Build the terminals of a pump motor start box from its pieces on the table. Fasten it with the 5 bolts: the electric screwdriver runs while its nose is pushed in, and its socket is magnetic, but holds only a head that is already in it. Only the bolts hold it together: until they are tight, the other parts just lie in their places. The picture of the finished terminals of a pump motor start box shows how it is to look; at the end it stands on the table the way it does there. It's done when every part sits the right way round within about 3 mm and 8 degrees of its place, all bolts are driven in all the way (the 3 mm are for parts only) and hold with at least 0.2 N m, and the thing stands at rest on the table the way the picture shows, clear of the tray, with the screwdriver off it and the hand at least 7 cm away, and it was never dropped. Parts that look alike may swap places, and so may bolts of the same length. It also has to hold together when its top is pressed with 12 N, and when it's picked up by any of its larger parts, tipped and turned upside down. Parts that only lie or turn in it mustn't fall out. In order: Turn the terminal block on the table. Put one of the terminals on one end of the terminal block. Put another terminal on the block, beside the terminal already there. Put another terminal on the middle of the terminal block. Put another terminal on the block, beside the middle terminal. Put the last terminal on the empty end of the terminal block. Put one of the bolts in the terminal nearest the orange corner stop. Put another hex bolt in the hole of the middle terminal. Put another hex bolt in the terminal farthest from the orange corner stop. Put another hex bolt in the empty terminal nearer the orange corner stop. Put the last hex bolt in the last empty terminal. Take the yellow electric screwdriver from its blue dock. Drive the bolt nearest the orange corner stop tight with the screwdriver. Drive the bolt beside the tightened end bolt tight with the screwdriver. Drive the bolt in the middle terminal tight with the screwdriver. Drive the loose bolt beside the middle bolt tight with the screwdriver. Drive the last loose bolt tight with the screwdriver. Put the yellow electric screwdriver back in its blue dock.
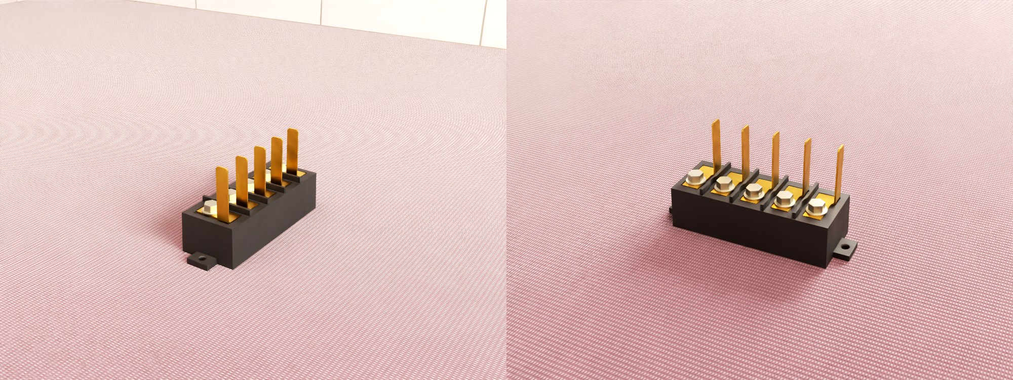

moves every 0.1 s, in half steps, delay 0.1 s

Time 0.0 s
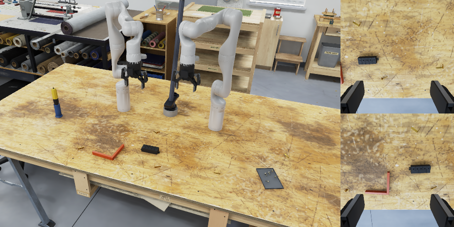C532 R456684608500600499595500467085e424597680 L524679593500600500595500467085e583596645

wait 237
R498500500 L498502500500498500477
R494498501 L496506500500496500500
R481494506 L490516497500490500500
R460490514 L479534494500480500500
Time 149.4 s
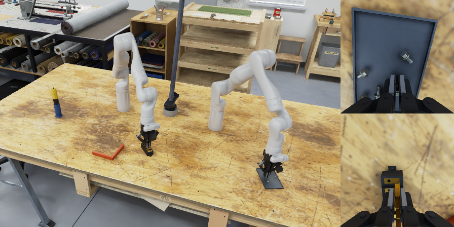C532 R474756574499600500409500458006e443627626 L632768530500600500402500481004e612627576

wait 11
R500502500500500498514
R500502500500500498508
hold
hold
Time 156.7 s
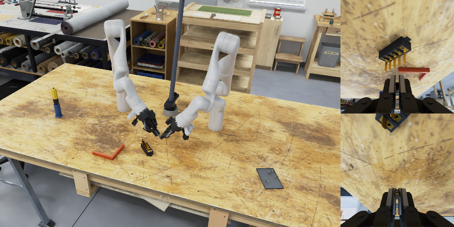C532 R487736574556581481533500594009e429613641 L494739572440577521467500406004e570613589

R500502500
hold
R502504500
R502504498500500500490
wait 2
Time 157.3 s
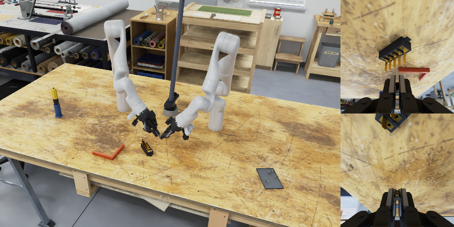C532 R487737574556581481533500594008e429614640 L494739572440577521467500406004e570613589

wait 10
L500500502500500500514
L500500502500500500505
hold
hold
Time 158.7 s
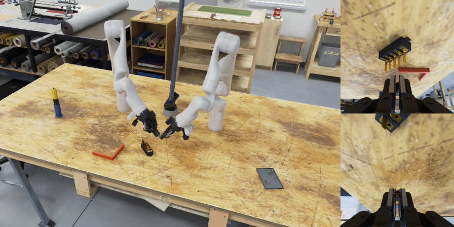C532 R487737574556581481533500594008e429614640 L494739572440577521467500406012e570613589

L502498498
L504496498
L509492495
L515484493
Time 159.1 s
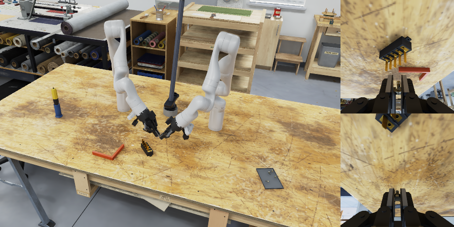C532 R487737574556581481533500594008e429614640 L494739572440577521467500406011e571612590

R500500502498496502500 L525474489
R498502504491486505500 L535466488498502500500
R495502506485474510500 L550470485496504498500
R491506507476460516500 L564484481492508495500
